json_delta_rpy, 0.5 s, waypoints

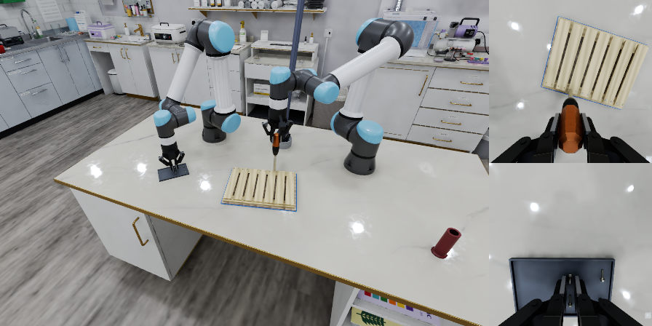R 432 -450 28, 0 0 -100, -70 72 0, 10. L 285 37 218, 1 0 -100, 50 -87 0, 29. Camera 1223 292 805, -73 -32 -60, -39 92 -3

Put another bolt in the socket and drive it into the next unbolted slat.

{"right": {"position": {"x": 0.0, "y": 0.0, "z": -2.0}, "rotation": {"roll": 0.0, "pitch": 0.1, "yaw": -0.2}, "grip": 0.06}, "left": {"position": {"x": 0.0, "y": 0.0, "z": -4.0}, "rotation": {"roll": -0.7, "pitch": -0.5, "yaw": -0.2}, "grip": 0.12}}
